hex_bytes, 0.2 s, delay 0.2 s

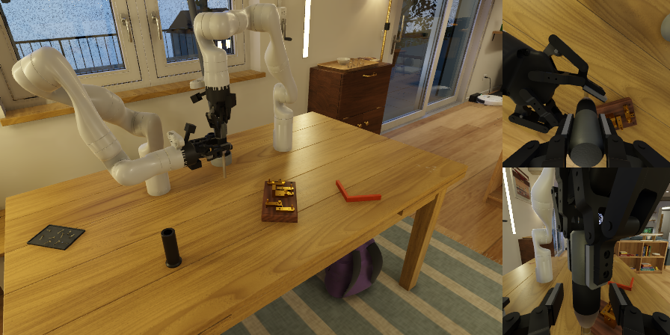R -116 425 952, 82 0 57, 57 0 -82, 57. L -110 376 957, 0 100 0, 38 0 92, 31. Camera 687, -1 48 88, 100 3 0

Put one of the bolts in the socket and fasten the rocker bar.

80C80576C80080080055E8008008007FD8007F2FFF
